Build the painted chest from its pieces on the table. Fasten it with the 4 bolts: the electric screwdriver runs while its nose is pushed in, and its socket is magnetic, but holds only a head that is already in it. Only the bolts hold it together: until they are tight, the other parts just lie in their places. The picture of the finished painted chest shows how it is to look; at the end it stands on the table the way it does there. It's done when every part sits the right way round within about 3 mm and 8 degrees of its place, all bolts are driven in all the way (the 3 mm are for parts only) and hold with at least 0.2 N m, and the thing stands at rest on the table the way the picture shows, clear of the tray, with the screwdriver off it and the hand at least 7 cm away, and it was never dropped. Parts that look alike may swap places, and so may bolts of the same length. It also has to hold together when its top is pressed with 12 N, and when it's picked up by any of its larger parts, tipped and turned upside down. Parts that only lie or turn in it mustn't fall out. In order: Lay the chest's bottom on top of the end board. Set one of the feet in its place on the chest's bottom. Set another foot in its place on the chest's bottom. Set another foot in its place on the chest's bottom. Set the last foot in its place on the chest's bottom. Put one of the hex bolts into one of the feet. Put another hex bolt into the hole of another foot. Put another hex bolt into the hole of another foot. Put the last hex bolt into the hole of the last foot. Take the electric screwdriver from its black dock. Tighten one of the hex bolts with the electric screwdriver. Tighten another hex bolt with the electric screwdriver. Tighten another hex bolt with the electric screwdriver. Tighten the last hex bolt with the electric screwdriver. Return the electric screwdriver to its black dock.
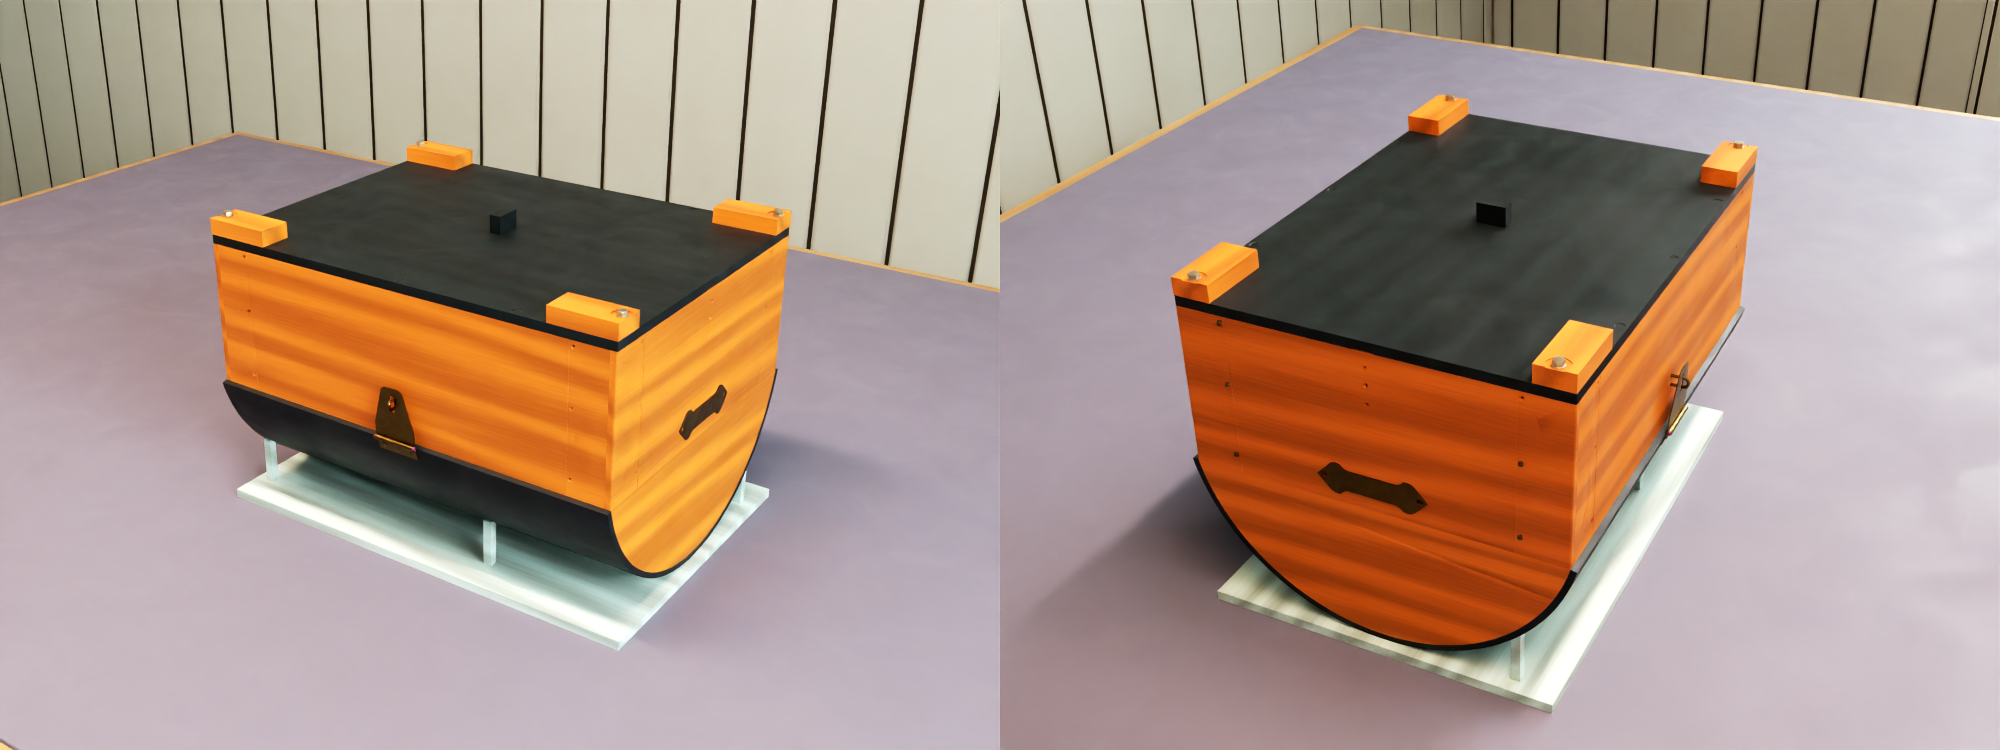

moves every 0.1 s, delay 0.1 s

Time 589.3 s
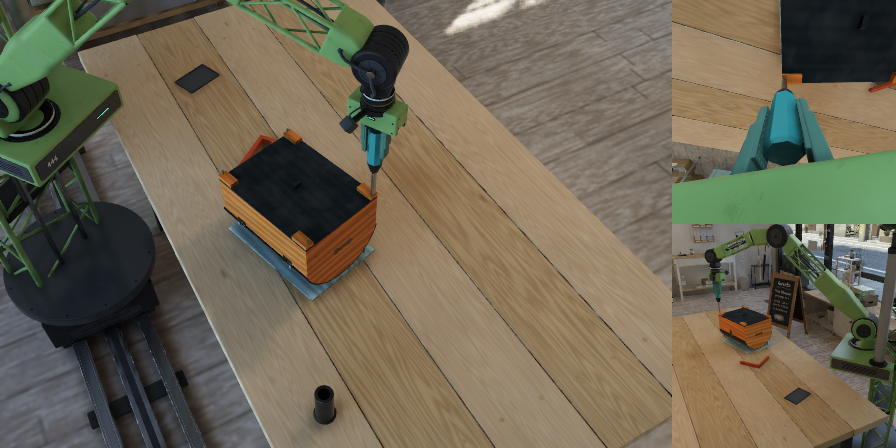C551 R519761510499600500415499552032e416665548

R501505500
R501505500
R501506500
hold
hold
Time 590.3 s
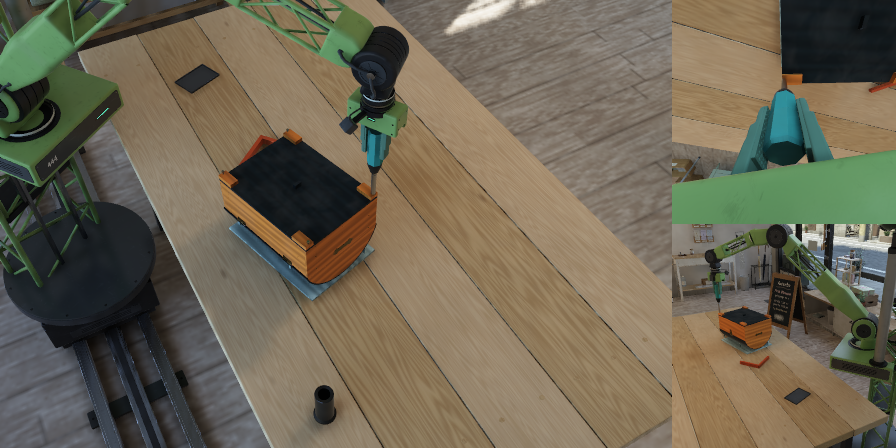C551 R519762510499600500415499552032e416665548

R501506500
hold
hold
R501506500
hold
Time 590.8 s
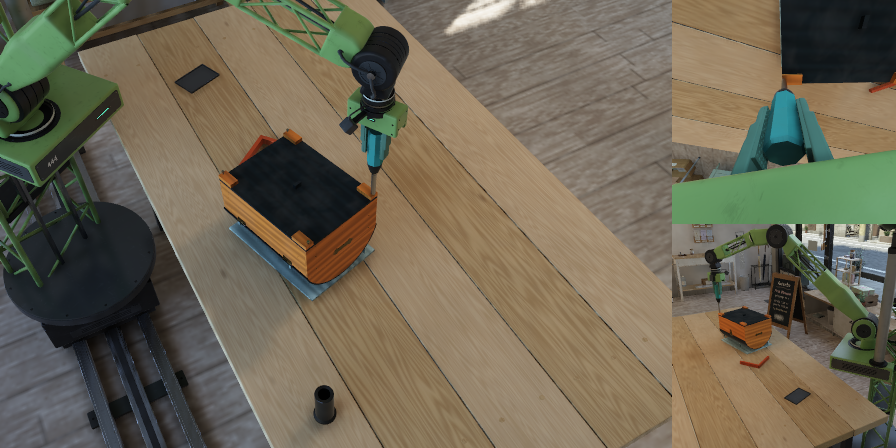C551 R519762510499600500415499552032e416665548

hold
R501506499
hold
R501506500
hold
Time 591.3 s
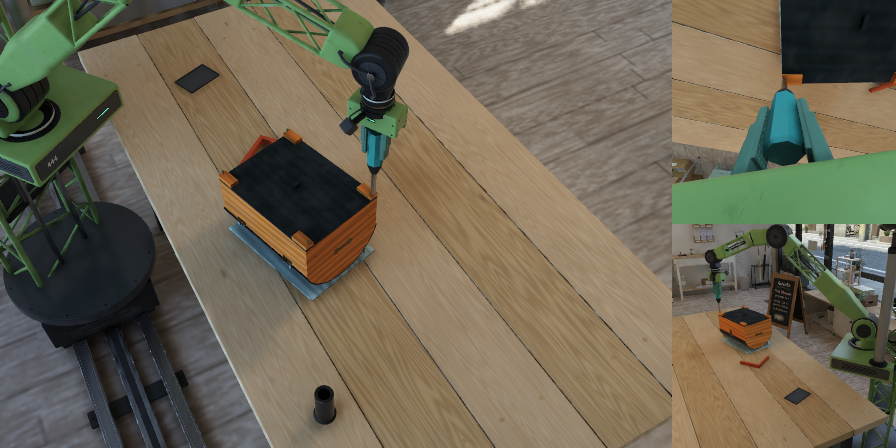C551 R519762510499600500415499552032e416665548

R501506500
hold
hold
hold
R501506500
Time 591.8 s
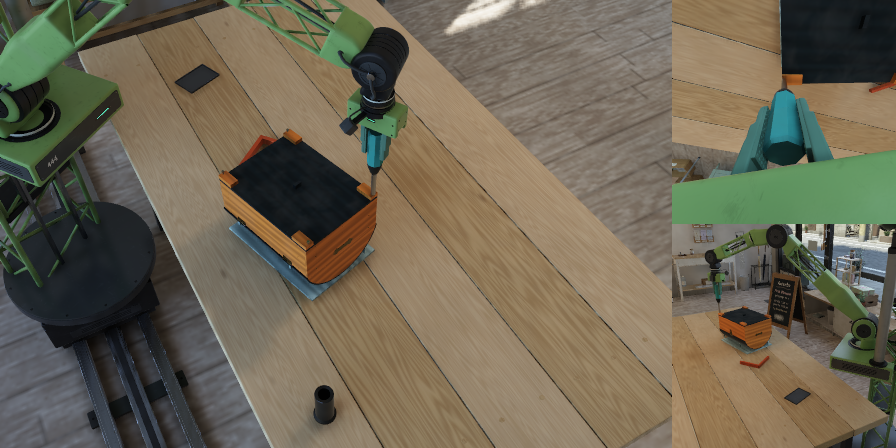C551 R519762510499600500415499552032e416665548

hold
hold
R501506500
hold
hold
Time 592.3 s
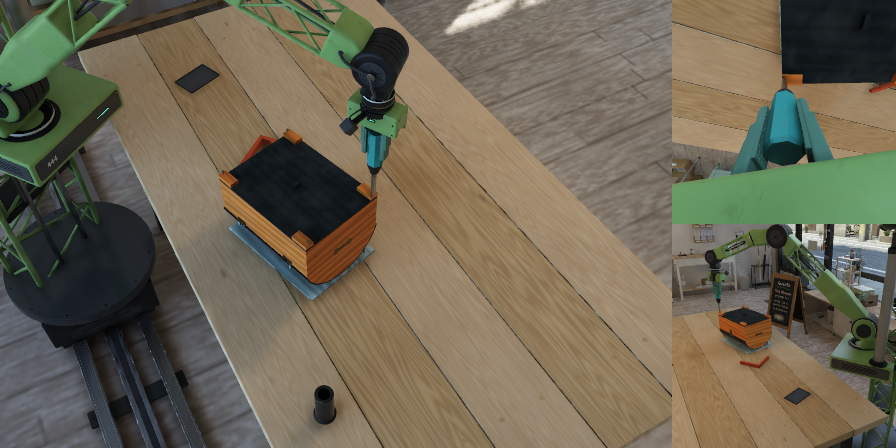C551 R519762510499600500415499552032e416665548

R501506500
hold
hold
R500506500
hold
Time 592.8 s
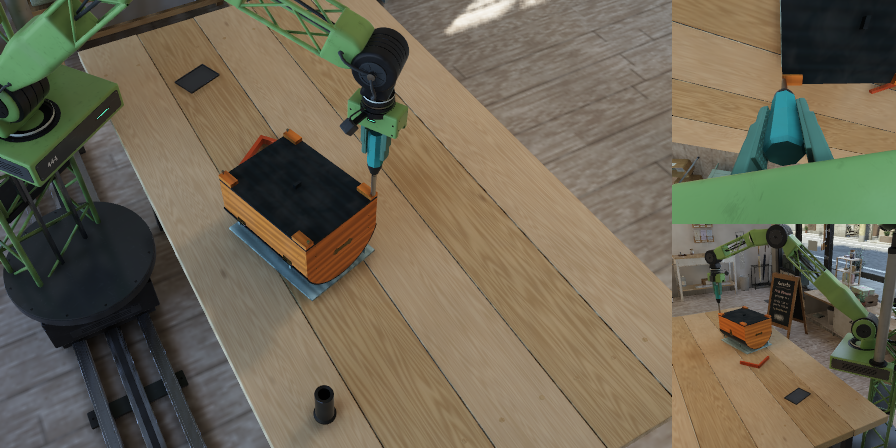C551 R519763510499600500414499551032e416666548

R501507500500501499500
hold
hold
hold
hold
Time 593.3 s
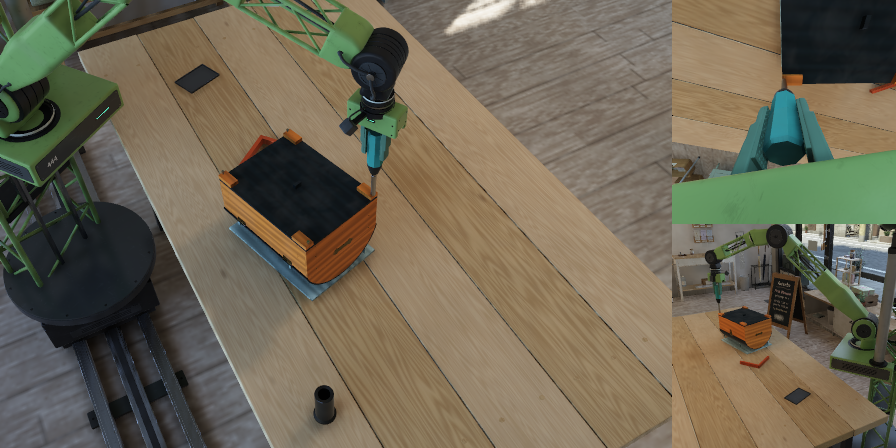C551 R519763510499600500415500552032e416665548

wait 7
R501506500
R500502499
R499497500
R496487504
R491477511
R479470521
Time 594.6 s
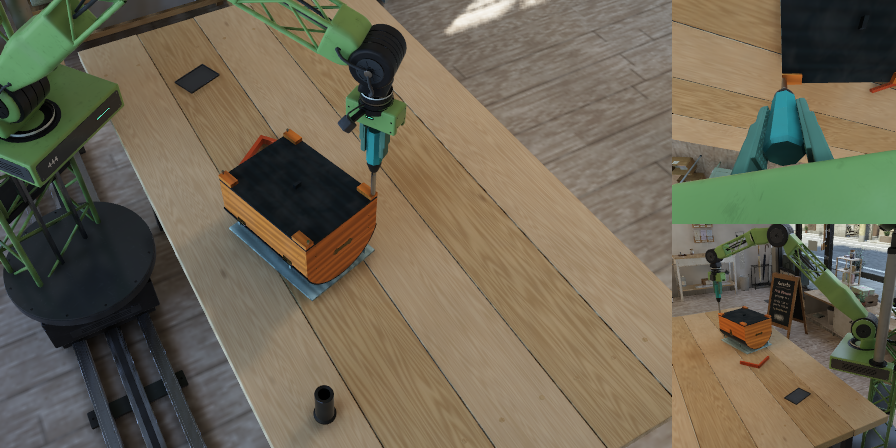C551 R518759511500600499415500552032e414664548

R470475528
R466482534
R466485537
R464490537
R461492536
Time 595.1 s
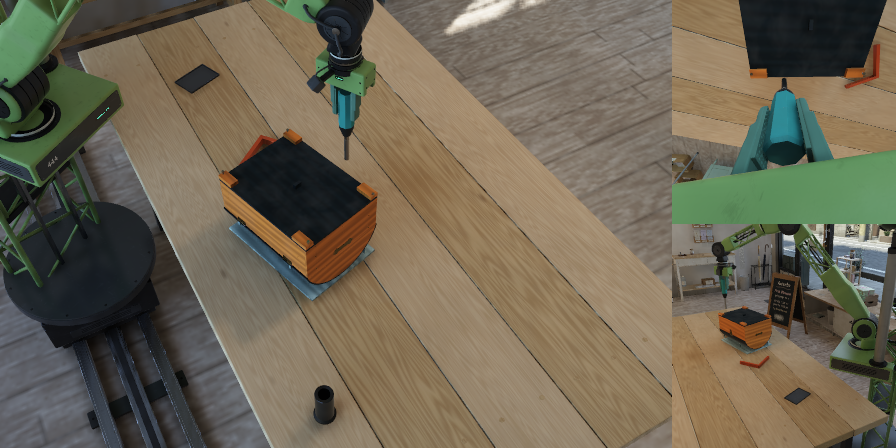C551 R502749527501600499415501552032e400648559

R460495536
R462498536500500501500
R463502536
R464505535
R467509532
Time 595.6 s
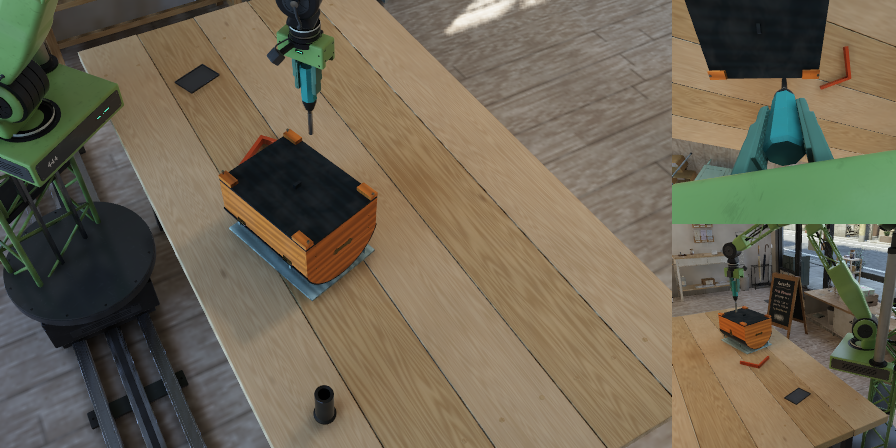C551 R482748546500600499414500552032e382634570

R473513527
R481517519
R488518512
R495515506
R499509503
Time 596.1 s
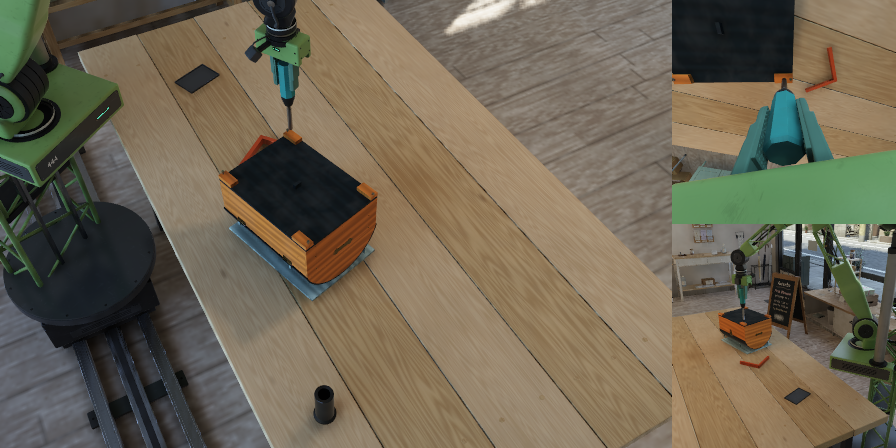C551 R471757557500600499414500552032e375629576

R501503500
hold
hold
hold
R500500500
hold
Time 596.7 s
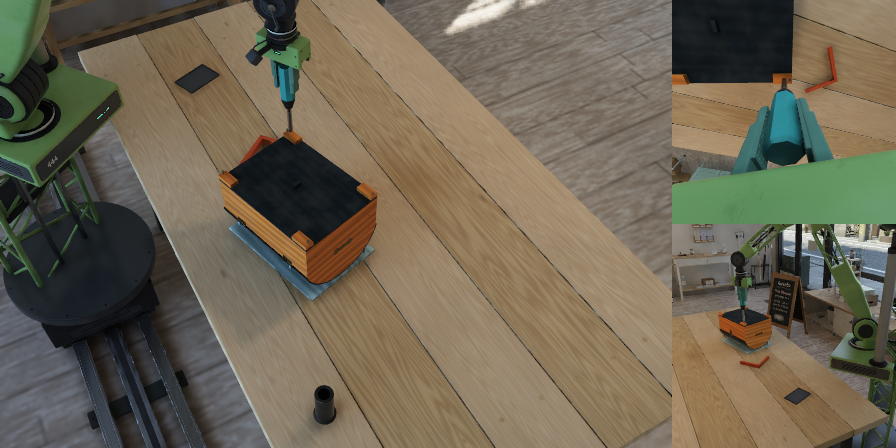C551 R471758558500600500414500552032e377630576

hold
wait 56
R499499502
R498500503
R497500504
R497499504
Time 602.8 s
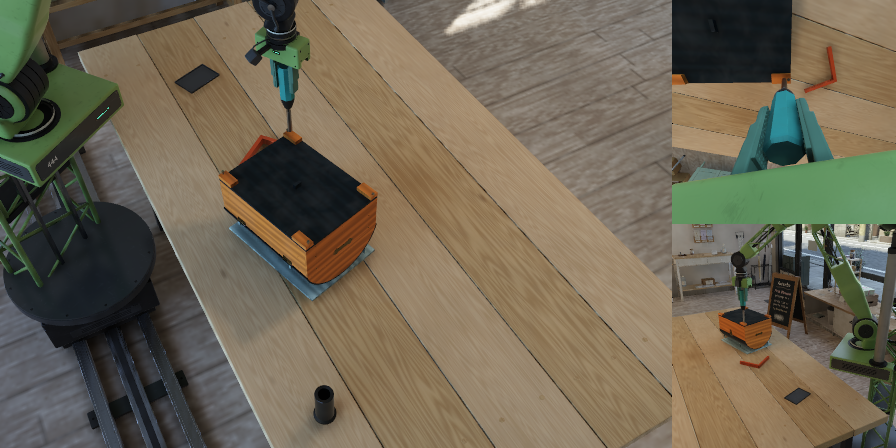C551 R470759558500600500414500552032e377630576

R497499504
R497499503
R498499503
hold
R499499501
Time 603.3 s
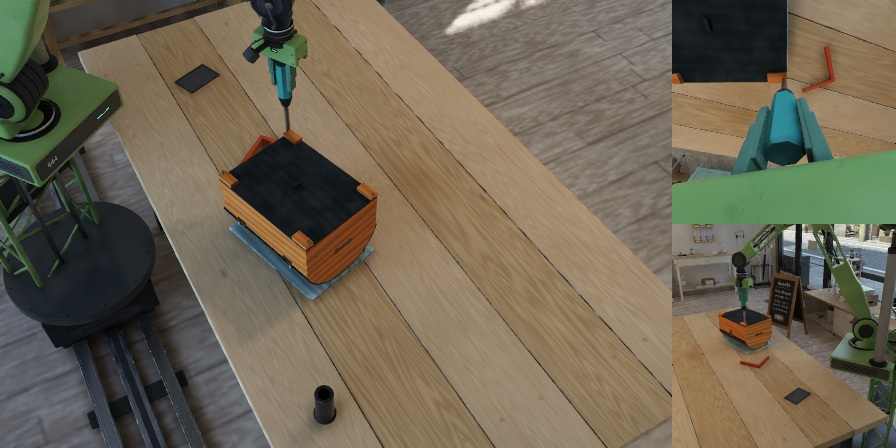C551 R469759560500600500414500552032e375629577

hold
R499499500
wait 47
R499499500
R499499499
hold
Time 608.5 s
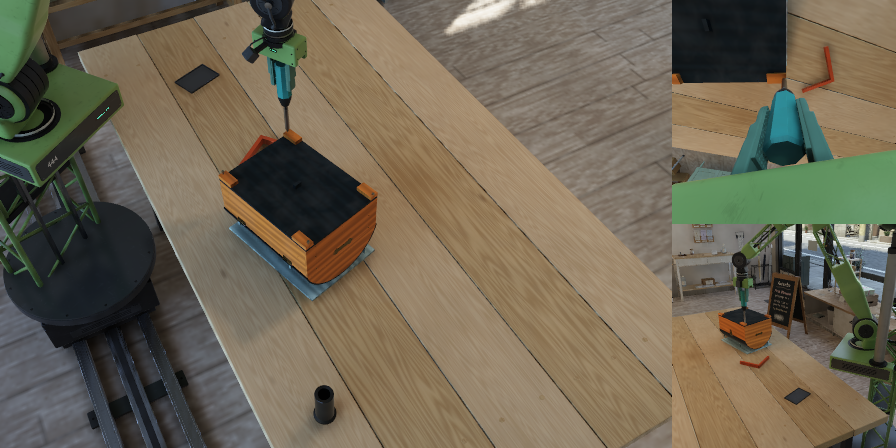C551 R469759560500600500414500552032e375629577

hold
hold
hold
hold
hold
hold
hold
hold
hold
hold
hold
hold
hold
hold
hold
hold
hold
hold
hold
hold
hold
hold
hold
hold
hold
hold
hold
hold
hold
hold
hold
hold
hold
hold
hold
hold
hold
hold
hold
hold
hold
hold
hold
hold
hold
hold
R501499500
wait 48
R500500500
R500502500
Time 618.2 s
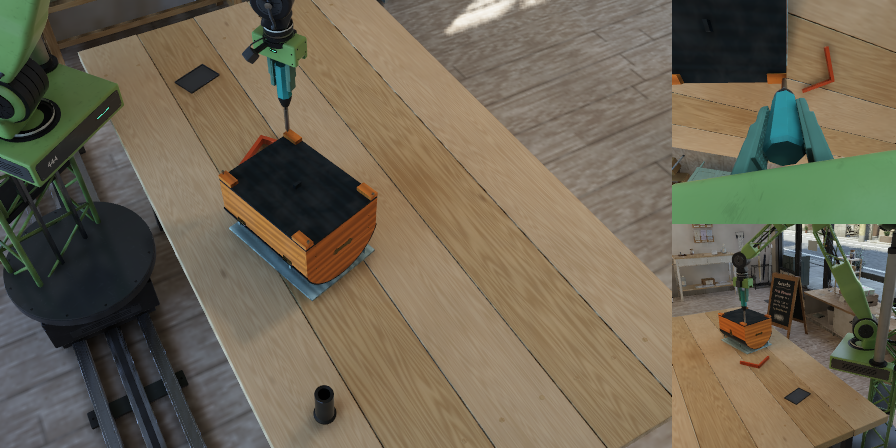C551 R469759560500600500414500552032e375629577

R500503500
R500503500
R500505500
R500505500
hold
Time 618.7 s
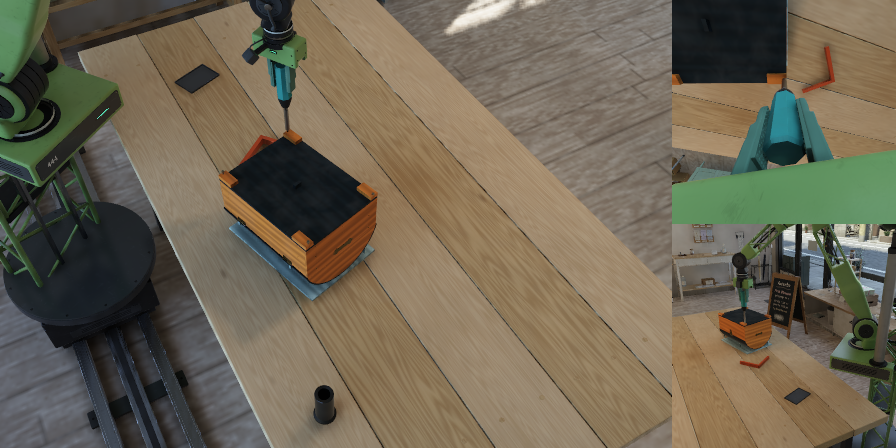C551 R469760560500600500414500552032e376630577

hold
R500503500
hold
R500501499
R500500499
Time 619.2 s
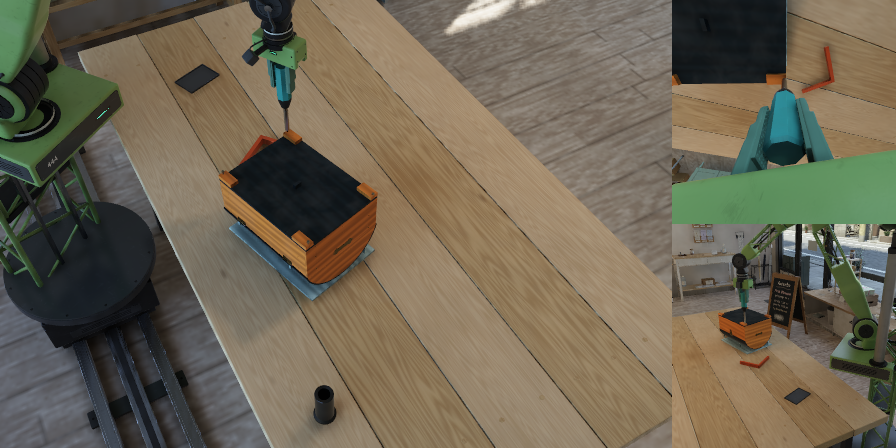C551 R469760560500600500414500552032e376630577

R500499500
R500500500
hold
hold
hold
hold
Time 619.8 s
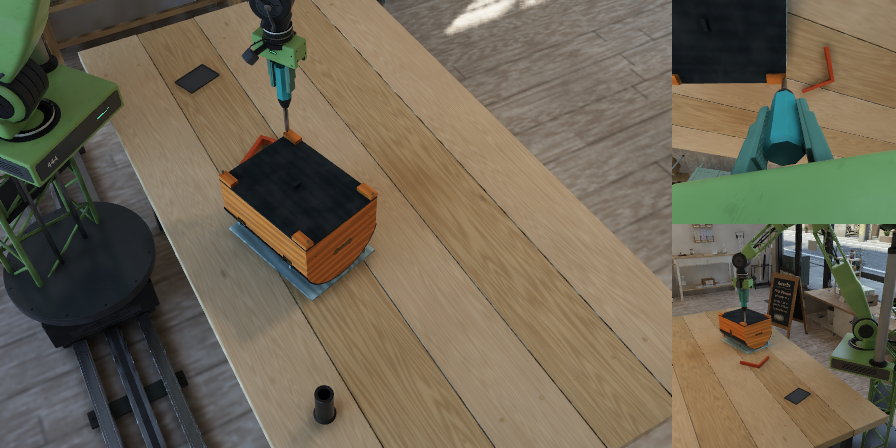C551 R469760560500600500414500552032e376629577

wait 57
R500502500
R500503500
R500504500
hold
R500504500
hold
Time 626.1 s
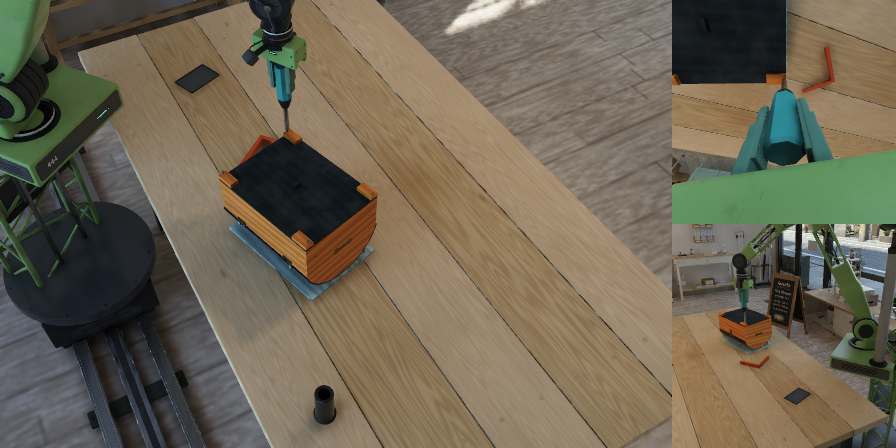C551 R469760560500600500414500552032e376630577

hold
R500504499
hold
hold
R500504500
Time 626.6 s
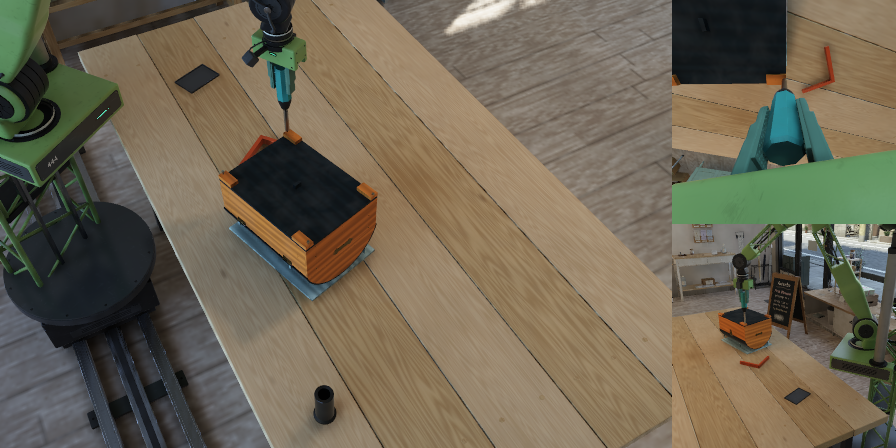C551 R469761560500600500414500552032e376630577

hold
hold
R500504500
hold
hold
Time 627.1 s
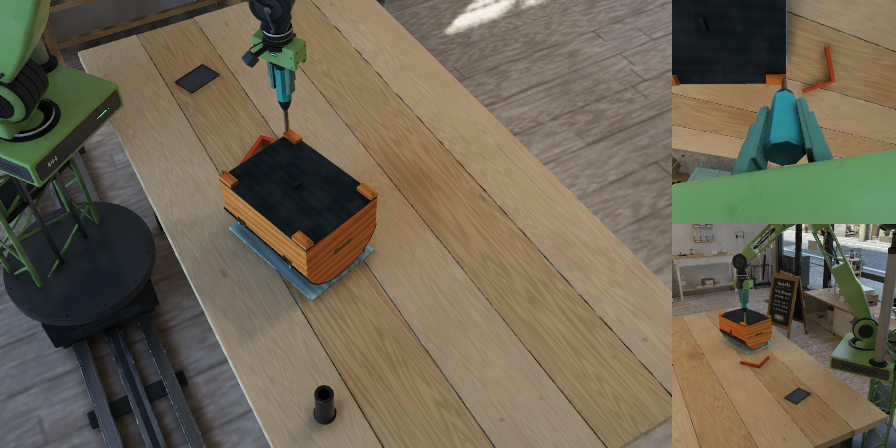C551 R469761560500600500414500552032e376630577

R500504500
hold
hold
R501505499
hold
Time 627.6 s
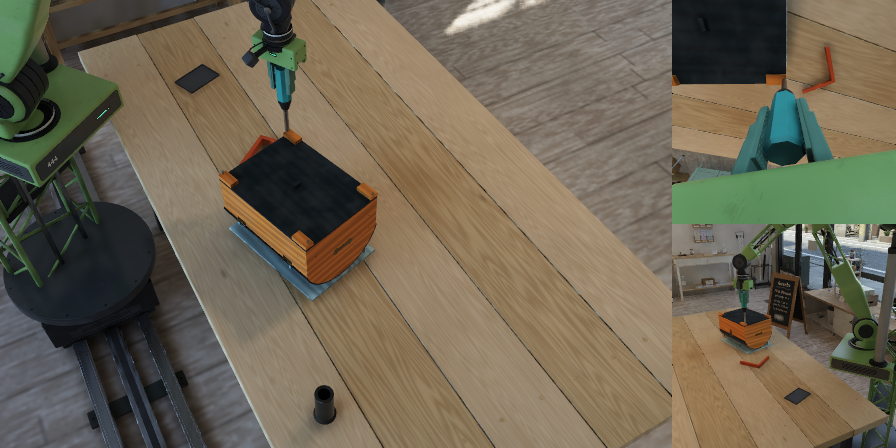C551 R469761560500600500414500552032e376630577

R500504500
R500504500
hold
hold
R500504500
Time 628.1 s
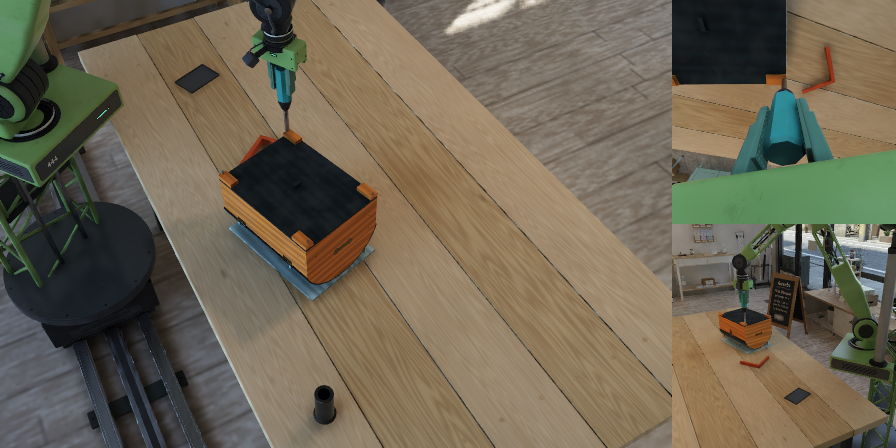C551 R469762560500600500414500552032e377630577

hold
R500504500
hold
hold
R500504500
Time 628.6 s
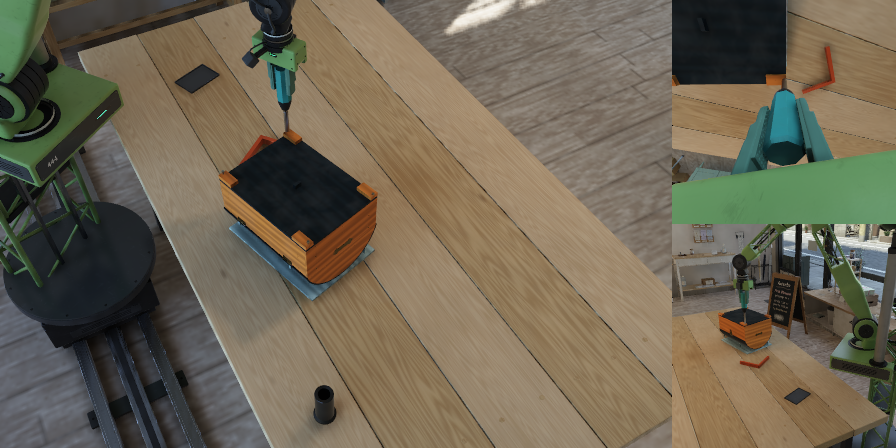C551 R469762560500600500414500552032e377630577

hold
hold
R500504499
hold
R500504500
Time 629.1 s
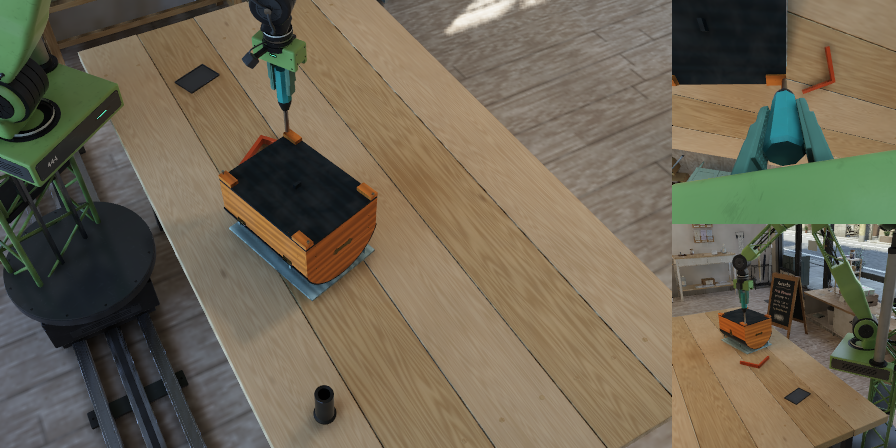C551 R469762560500600500414500552032e377630577

hold
R500504500
hold
hold
R501505500
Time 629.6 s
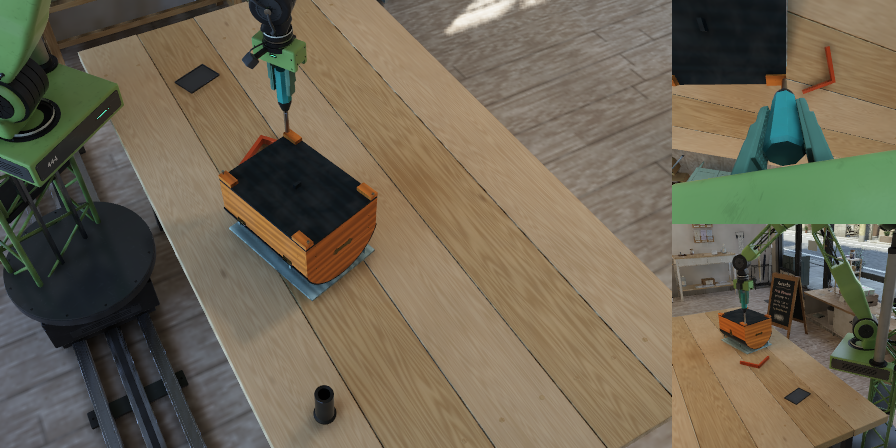C551 R469762560500600500414500552032e377630577

hold
R500504500
hold
hold
hold
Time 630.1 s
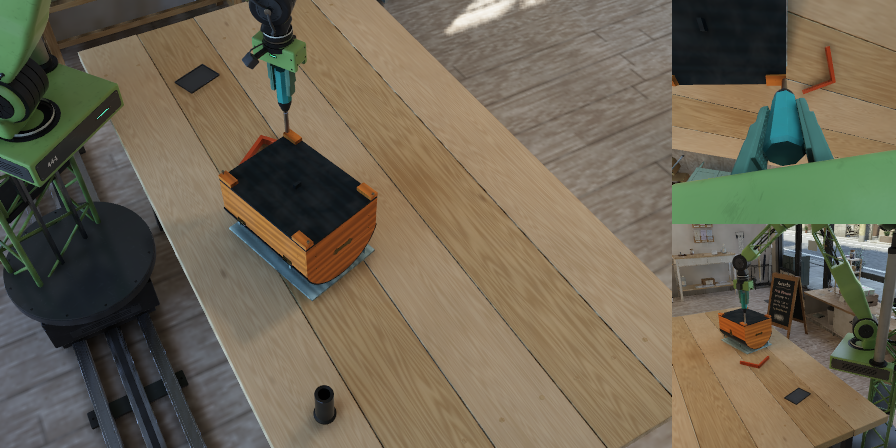C551 R469762560500600500414500552032e377630577

R500504500
R500505500
hold
hold
hold
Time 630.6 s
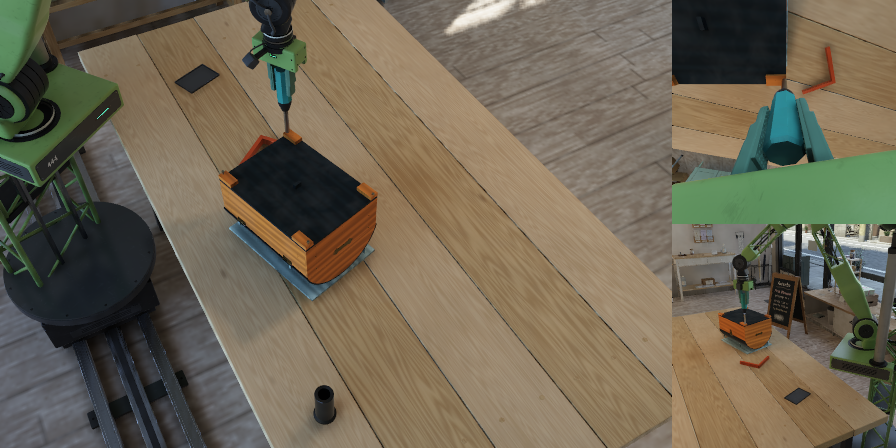C551 R469763560500600500414500551032e377630577

hold
hold
hold
hold
hold
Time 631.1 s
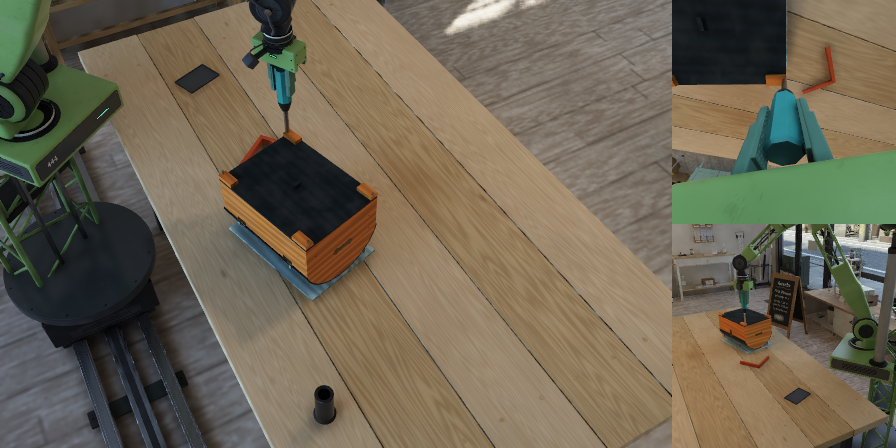C551 R469763560500600500414500552032e377630577

hold
hold
hold
hold
hold
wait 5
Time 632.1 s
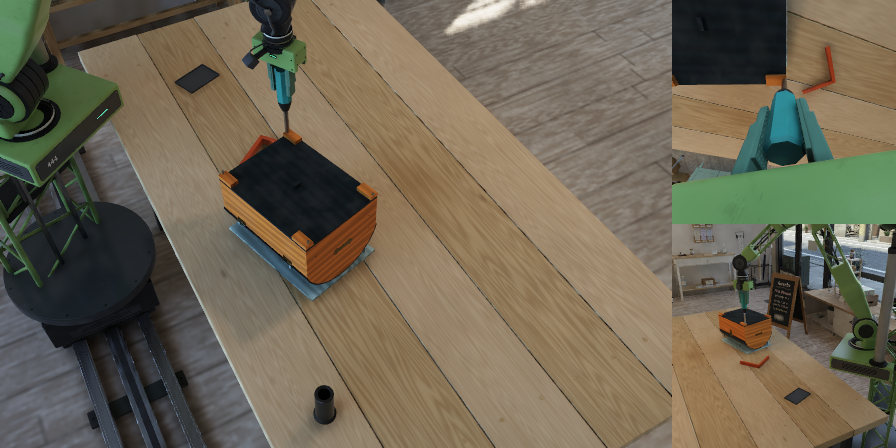C551 R469763560500600500414500552032e377630577

hold
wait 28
R500501499
R500496500
R497488497
R492479492
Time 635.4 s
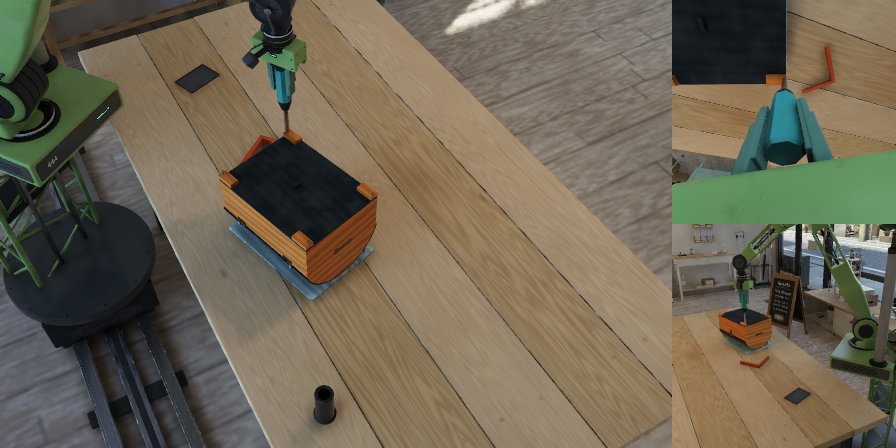C551 R469761560500600500414500552032e376630577

R480472482
R468475474
R461483468
R460489466
R460494465
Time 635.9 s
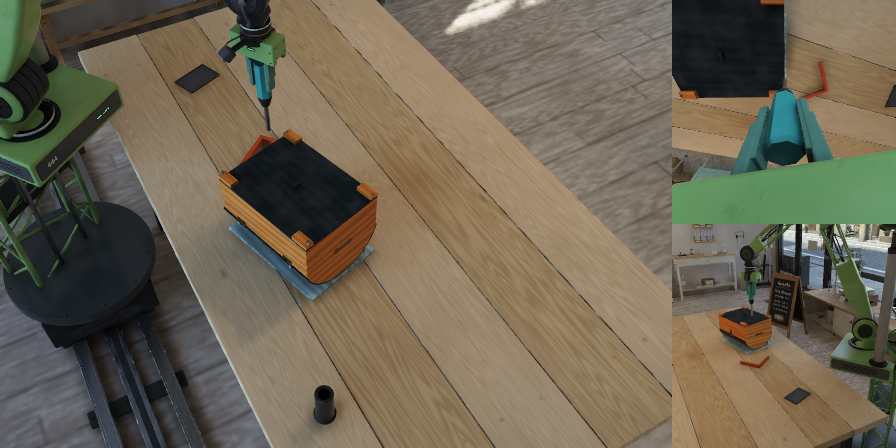C551 R456751550500600500414500552032e363624574

R458497463
R461500464
R467505468
R475511476
R482516485
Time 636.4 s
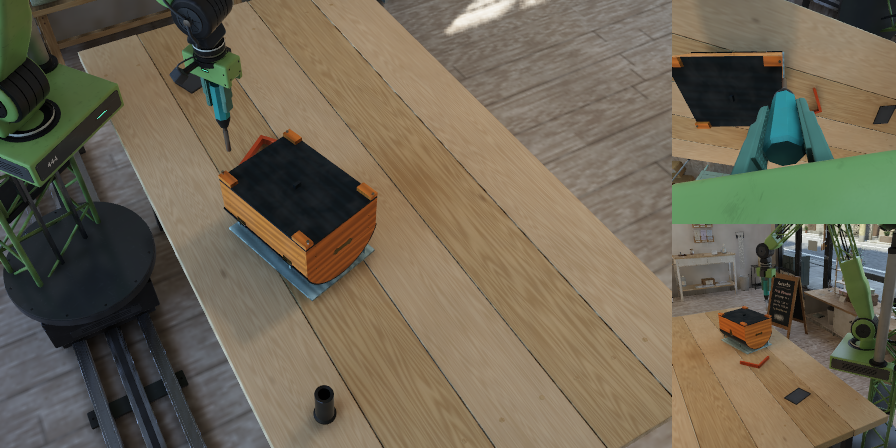C551 R436751531500600500414500552032e350620569

R491516494
R497512499
R499506500
R500502500
hold
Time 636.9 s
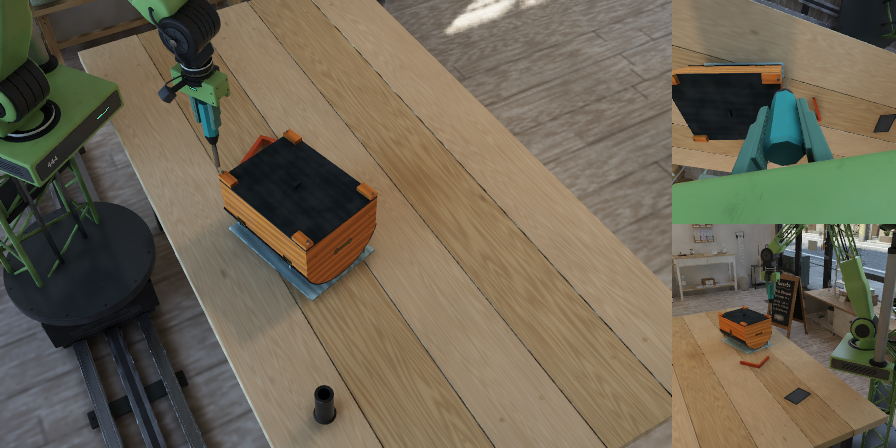C551 R431757527500600500414500552032e351620566

hold
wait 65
R501500499
R502500498
R504500497
R504500497
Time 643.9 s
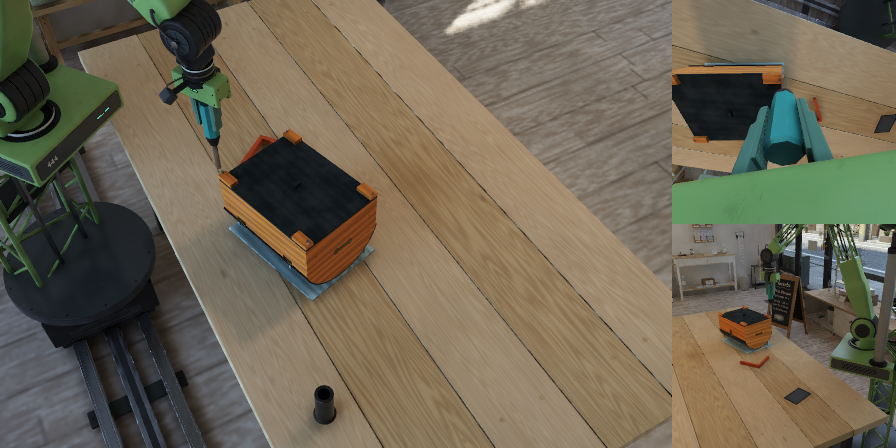C551 R432758527500600500414500552032e351621565

R504500497
R503500498
R502499499
hold
R500500500
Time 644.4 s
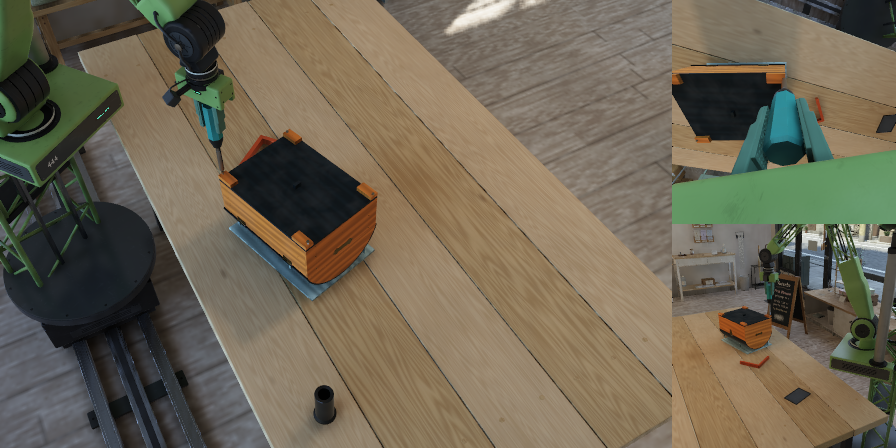C551 R433758526500600500414500552032e353621564

hold
hold
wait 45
R500499499
R501499499
R501499499
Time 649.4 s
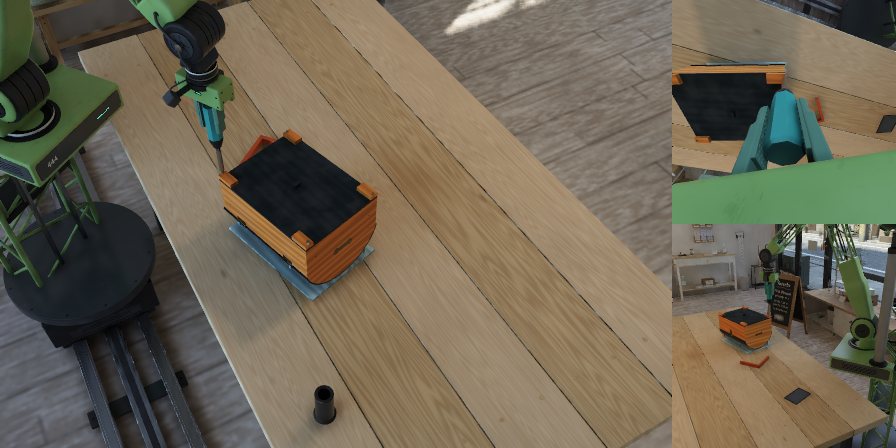C551 R433758525500600500414500552032e353621564

hold
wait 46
R500500500
R500502500
R501503500
R501503499
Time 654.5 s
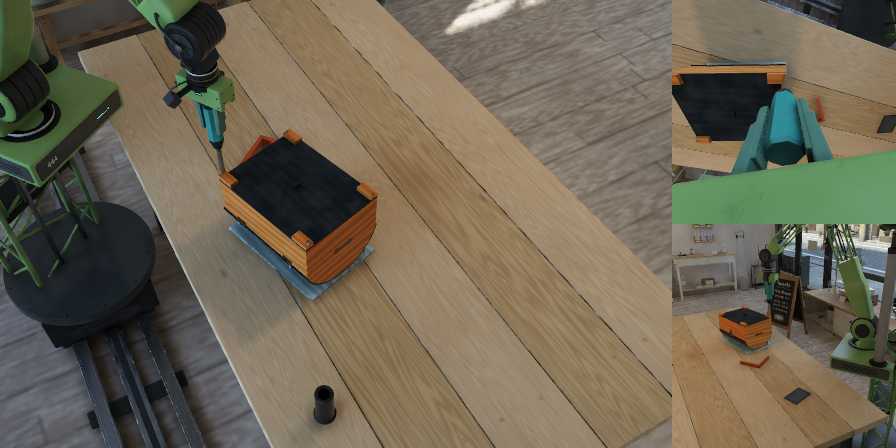C551 R434759525500600500414500552032e354622564

R500504499
R500505499
hold
hold
R500502500
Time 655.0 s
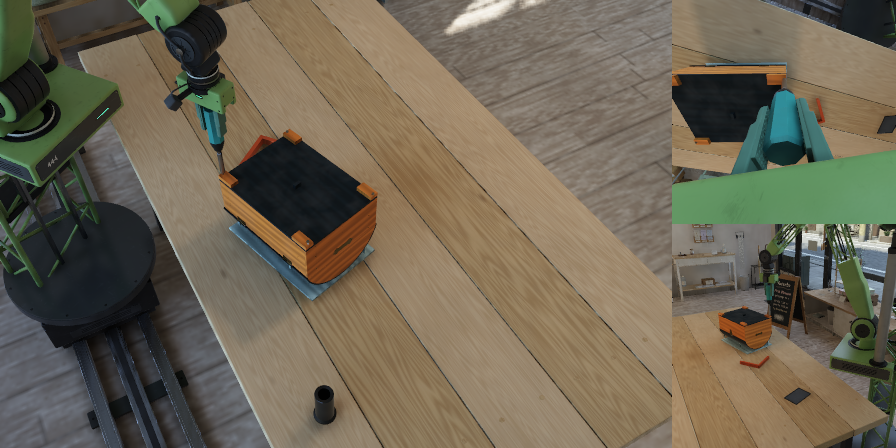C551 R434760525499600500414499552032e355622563

hold
hold
R500500500
R500498499
hold
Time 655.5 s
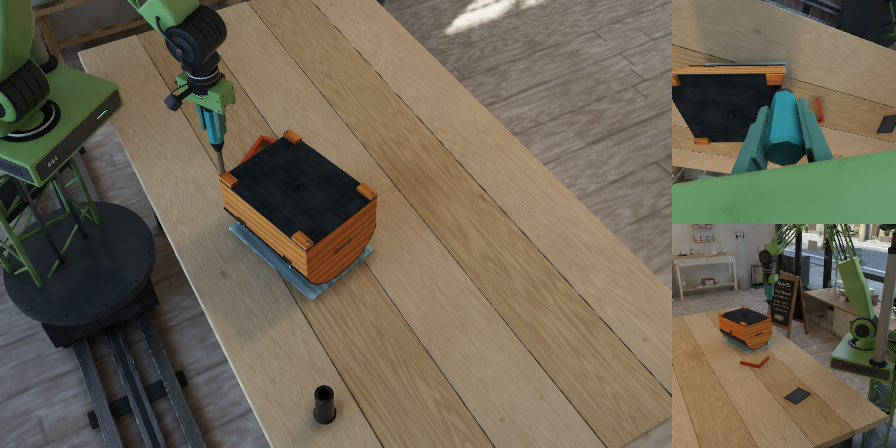C551 R434760525499600500414499552032e354622563

hold
hold
hold
hold
hold
hold
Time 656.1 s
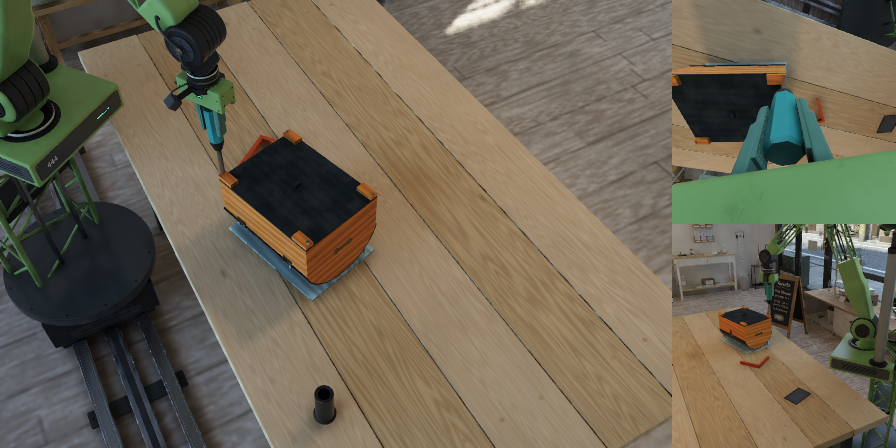C551 R434760525499600500414499552032e354622563

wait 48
R500500500
R500502500
R500503500
R500504500
hold
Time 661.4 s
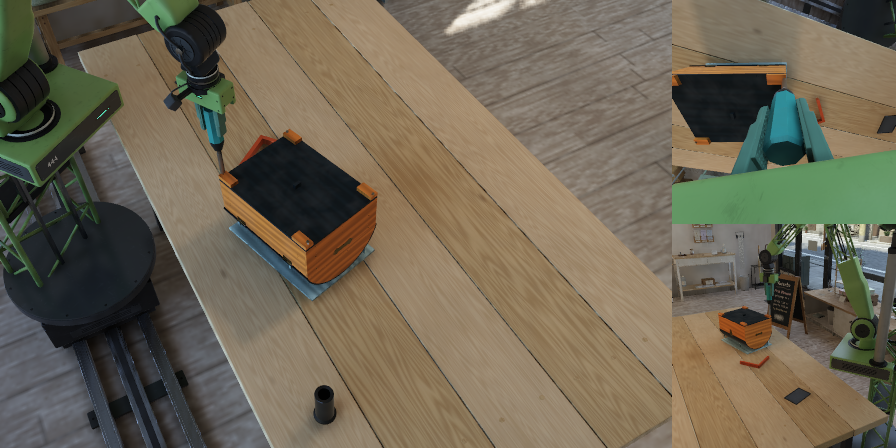C551 R434760525500600500414500552032e354622563

hold
R501503499
R501504499
hold
R500503500
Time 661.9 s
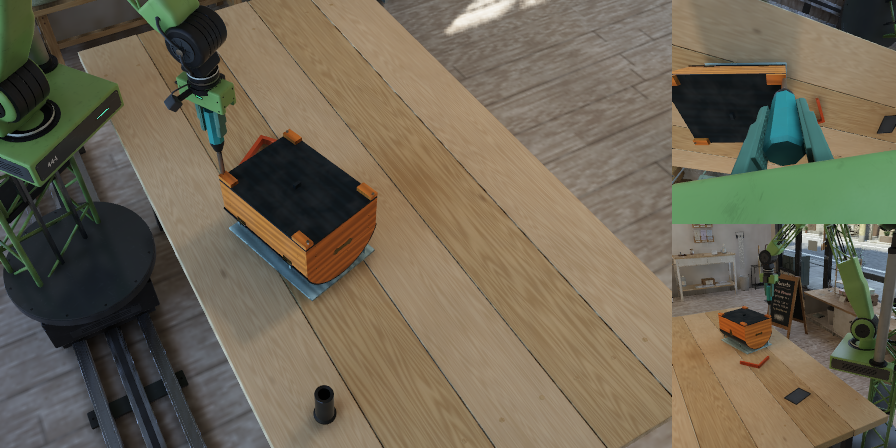C551 R434761525499600500414499552032e355622563

hold
R500504500
hold
hold
R501503499
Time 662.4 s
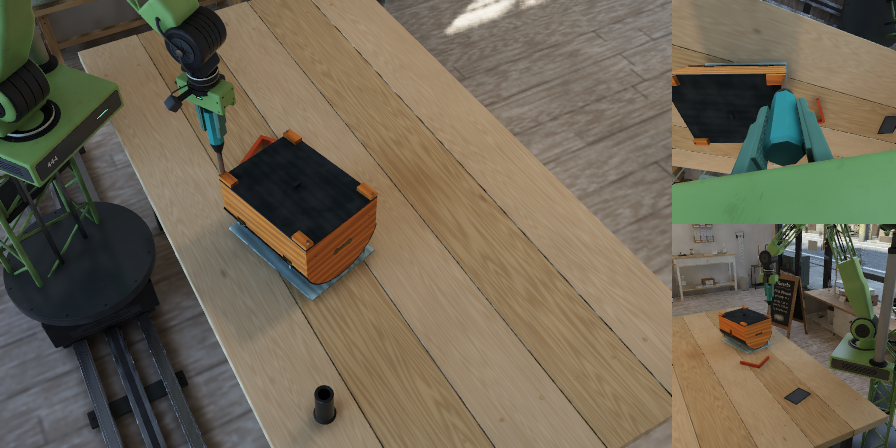C551 R434761525500600500414500552032e355622563

R501504499
hold
hold
R500504500
hold
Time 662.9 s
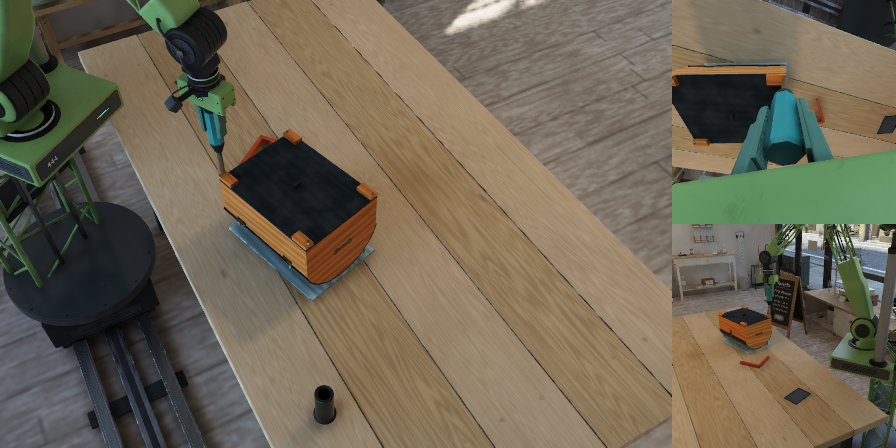C551 R434761525499600500414499552032e355622563

hold
R501504499
hold
hold
R500504500
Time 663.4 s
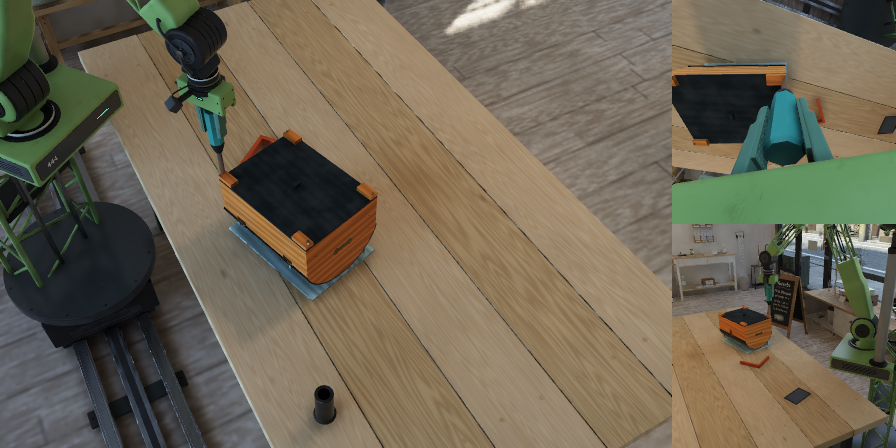C551 R434762525499600500414499552032e355622563

hold
R500505499
R501504499
hold
hold
